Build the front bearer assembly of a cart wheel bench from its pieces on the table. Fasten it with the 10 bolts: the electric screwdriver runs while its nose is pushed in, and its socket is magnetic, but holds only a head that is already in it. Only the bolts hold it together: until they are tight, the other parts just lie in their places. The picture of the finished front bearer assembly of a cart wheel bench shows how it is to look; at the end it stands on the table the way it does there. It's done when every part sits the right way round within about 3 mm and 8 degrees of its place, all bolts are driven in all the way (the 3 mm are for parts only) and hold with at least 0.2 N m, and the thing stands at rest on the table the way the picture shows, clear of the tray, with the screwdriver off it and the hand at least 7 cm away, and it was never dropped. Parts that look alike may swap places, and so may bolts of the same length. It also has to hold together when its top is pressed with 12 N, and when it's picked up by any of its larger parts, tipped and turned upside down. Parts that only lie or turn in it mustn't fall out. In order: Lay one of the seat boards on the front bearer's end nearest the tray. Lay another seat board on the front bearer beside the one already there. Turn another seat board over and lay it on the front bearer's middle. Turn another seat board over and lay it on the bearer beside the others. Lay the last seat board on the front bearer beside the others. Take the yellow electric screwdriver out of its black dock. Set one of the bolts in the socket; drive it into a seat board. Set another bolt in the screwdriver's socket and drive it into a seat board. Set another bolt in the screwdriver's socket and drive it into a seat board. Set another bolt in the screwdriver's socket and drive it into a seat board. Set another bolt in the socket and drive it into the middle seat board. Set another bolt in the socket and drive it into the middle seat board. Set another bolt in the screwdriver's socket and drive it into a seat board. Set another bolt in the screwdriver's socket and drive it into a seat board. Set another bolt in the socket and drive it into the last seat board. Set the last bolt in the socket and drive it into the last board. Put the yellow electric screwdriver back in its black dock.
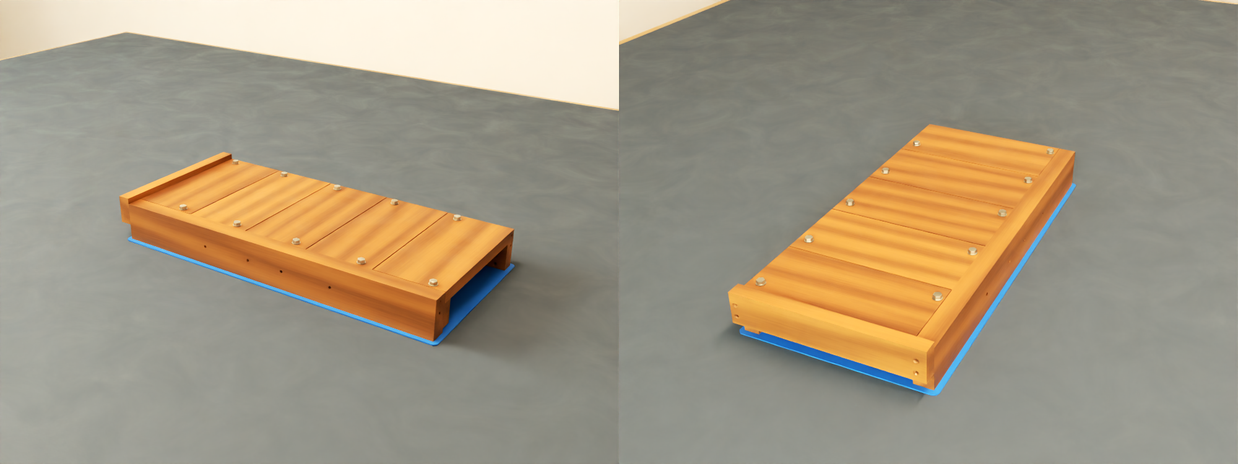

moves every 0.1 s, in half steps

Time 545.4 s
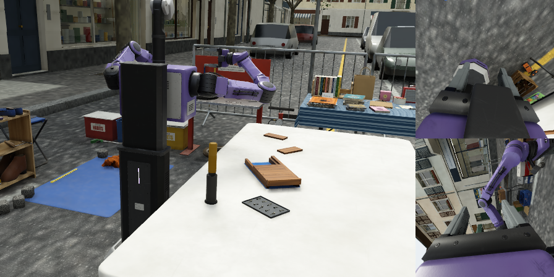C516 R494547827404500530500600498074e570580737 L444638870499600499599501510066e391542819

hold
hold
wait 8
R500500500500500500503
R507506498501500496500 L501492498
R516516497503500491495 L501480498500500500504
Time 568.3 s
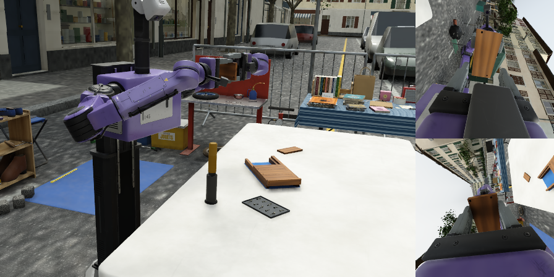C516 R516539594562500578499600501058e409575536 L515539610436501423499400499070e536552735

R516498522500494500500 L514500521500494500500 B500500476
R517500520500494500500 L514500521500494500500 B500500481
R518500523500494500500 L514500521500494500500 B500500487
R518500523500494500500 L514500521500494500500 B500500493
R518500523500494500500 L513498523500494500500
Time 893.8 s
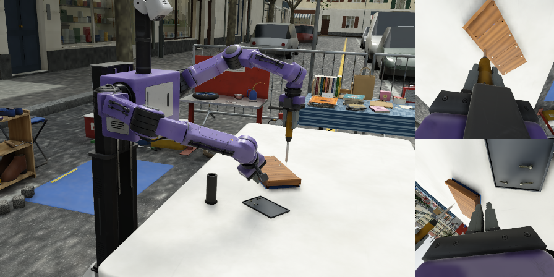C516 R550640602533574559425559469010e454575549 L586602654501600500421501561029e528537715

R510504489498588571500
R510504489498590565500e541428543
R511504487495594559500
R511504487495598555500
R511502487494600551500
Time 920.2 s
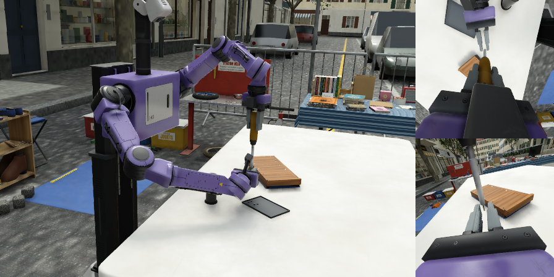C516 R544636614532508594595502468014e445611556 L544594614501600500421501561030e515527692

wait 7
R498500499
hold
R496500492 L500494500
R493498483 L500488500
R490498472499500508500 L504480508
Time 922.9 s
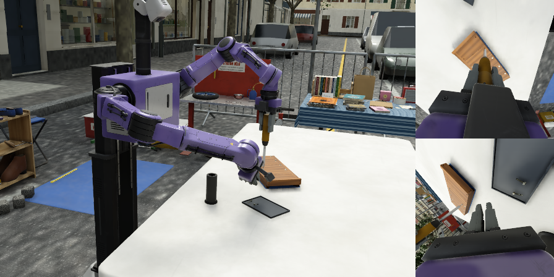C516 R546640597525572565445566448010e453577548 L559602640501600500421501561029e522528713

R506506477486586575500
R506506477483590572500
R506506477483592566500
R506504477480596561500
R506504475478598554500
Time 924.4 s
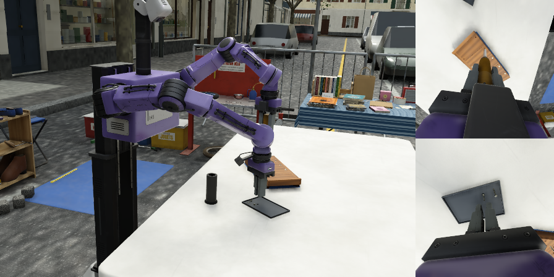C516 R549649584504600500447502585010e473559573 L559602640501600500421501561029e522529713

hold
hold
hold
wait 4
R499498502500502500500
hold
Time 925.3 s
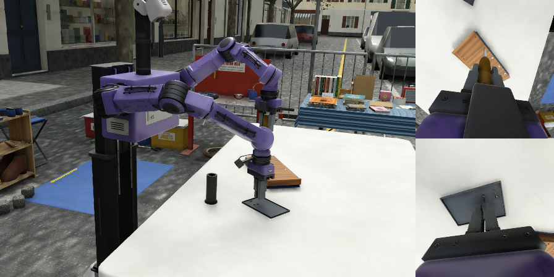C516 R549650584504600500448502585010e473560573 L559602640501600500421501561029e522529713

hold
R498500499
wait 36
R500504500 L499500502
R498508499 L499504502
R497516497500502500500 L501510503
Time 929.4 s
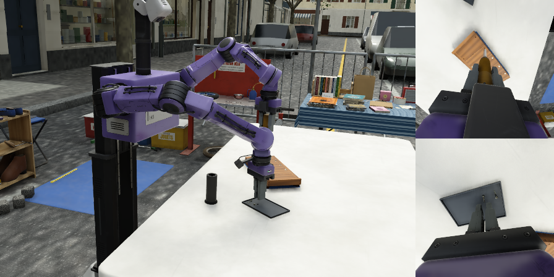C516 R549651584504600500448502585010e473560573 L559603640501600500421501561029e523529713

R495520496500504500500 L501514503
R496522494 L502514501
R497522497500504500500 L502512501
R499518497 L500510500
R498516499 L500508500
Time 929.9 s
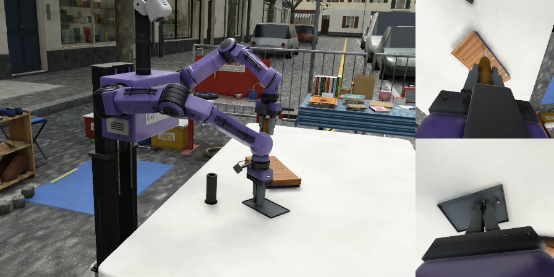C516 R549656583504600500450502587010e473563573 L560606640501600500421501561029e523530713

R498510499 L500506500
R499506502 L500504500
L498504499
R499502502
L500502500
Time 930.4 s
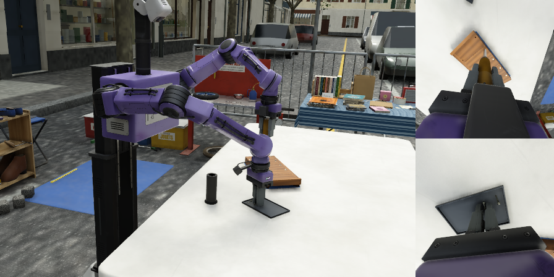C516 R549657583504600500450502587009e473564573 L560607640502600500421501561029e524531713

hold
R500502500501500498491
hold
hold
hold
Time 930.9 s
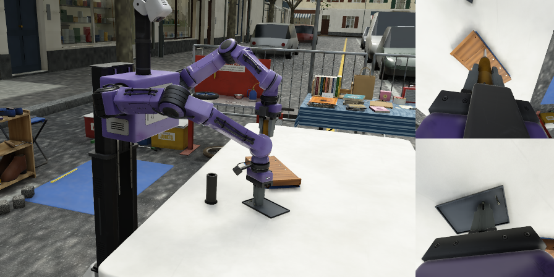C516 R549657583504600500450502587002e473563573 L560608640501600500421501561029e524531713

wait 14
R500498500
R500492500 L498500499
R500478500 L497504501
R499460502 L497508501
R499450504503492499500 L497510501
R499450508508478496500 L497512501
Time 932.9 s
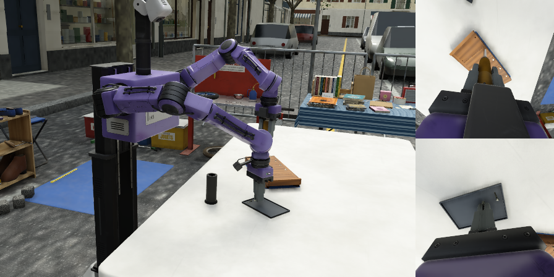C516 R549652584505600500449502586002e472560572 L560609640501600500421501561029e524531713

R500458513513456492500 L500512500
R498470520520434485500 L500514500
R498482525524418478500 L500514500
R497490528526408473500
R499494529526402466500
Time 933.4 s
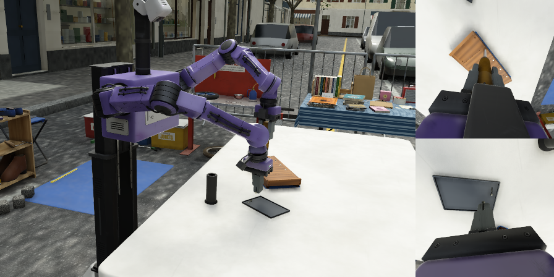C516 R548645588511598518415500553002e467559564 L559610640502600500421501561029e524531712

R499494529524402459500
R498494531524402453500
R498492531521404448500 L500510500
R498492531519408443500
R499492529516410438500
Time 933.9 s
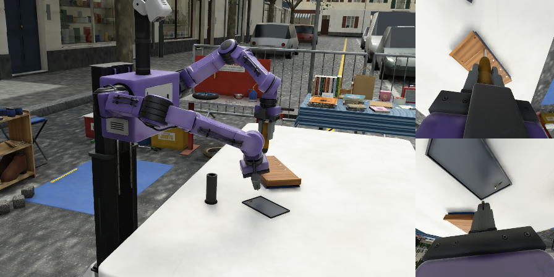C516 R547644595519587545405528487002e460569554 L559610640502600500421501561029e524531712

R499492527516414432500 L500510500
R497492528516416427500
R498490527513422422500
R498488527512426420500 L500510500
R498488527509430415500
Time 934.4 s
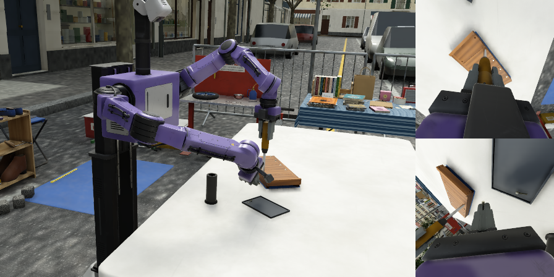C516 R547642601526569568455571445002e453581549 L559610640502600500421501561029e524531712

R496488526508434410500
R496488526507440408500 L502510501
R496488526507446403500
R496488526505450401500
R496490526504454398500 L500510500
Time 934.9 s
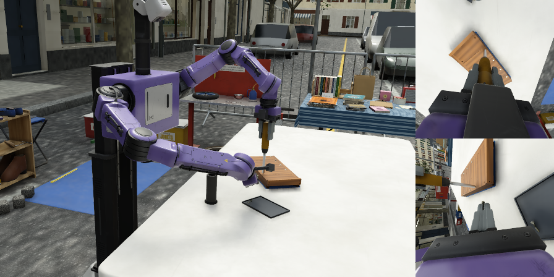C516 R545639607531545584534577446002e448595549 L560610640502600500421501561029e524532712

R496490526505460396500
R496488526505466394500
R496488524504474398500
R497488522503480402500 L502510501
R498490518502486417500
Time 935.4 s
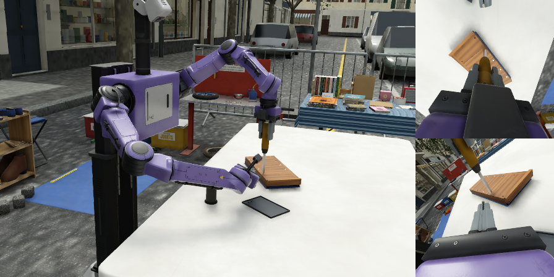C516 R544637613532519593588529463002e445608554 L559611640502600500421501561029e524531712

R498492512502492437500 L502512501
R499494508502494461500
R501498504501498479500
hold
hold
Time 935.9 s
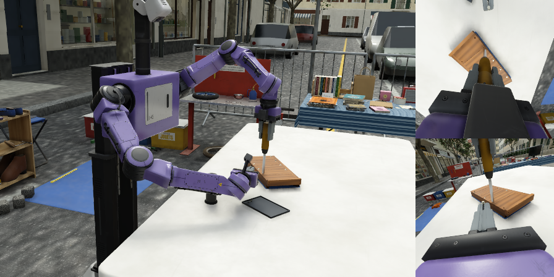C516 R544636614532508594595501468002e445612557 L560611640502600500421501561029e524532712

hold
hold
hold
hold
L500510500
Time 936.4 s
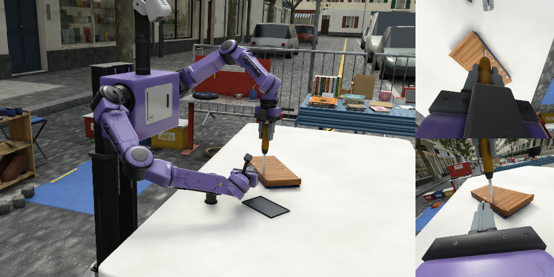C516 R544636615532508594595501467002e445612557 L560611640502600500421501561029e524532712

L500512500
hold
hold
L501512503
hold
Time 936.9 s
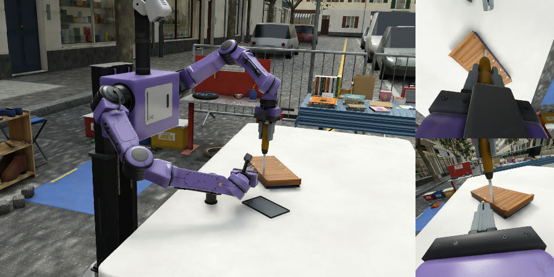C516 R544636614532508594595501467002e445612557 L560611640502600500421501561029e524532712

L499512502
L500512500
hold
hold
hold
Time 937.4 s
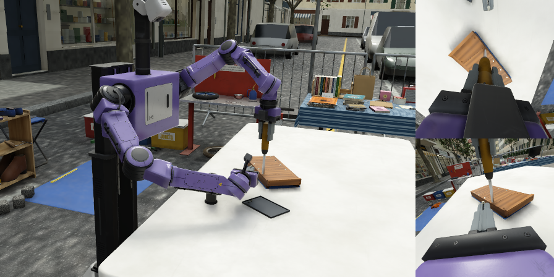C516 R544636614532508594595501467002e445612557 L559611640502600500421501561029e524532712

hold
hold
hold
L502512501
hold
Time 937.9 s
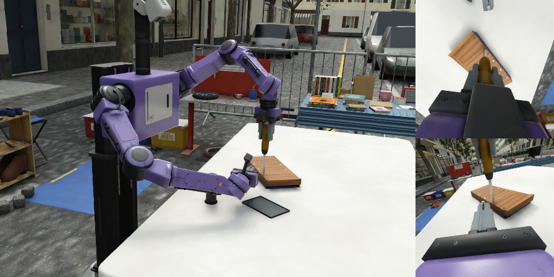C516 R544636614532508594595501467002e445612557 L559612640502600500421501561029e524532712

hold
hold
hold
hold
hold
